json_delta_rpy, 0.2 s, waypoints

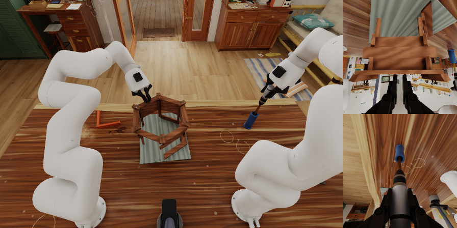R 475 -476 276, -6 34 -94, -99 -17 0, 30. L 533 102 201, -69 -47 -55, 56 -83 1, 11. Camera -83 -3 804, 64 -2 -77, -4 -100 0

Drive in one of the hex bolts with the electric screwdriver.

{"right": {"position": {"x": 0.1, "y": 3.0, "z": 38.0}, "rotation": {"roll": 0.2, "pitch": 0.1, "yaw": 0.1}, "grip": 0.00}, "left": {"position": {"x": -1.2, "y": 1.3, "z": -7.0}, "rotation": {"roll": 0.3, "pitch": 0.1, "yaw": 0.2}}}
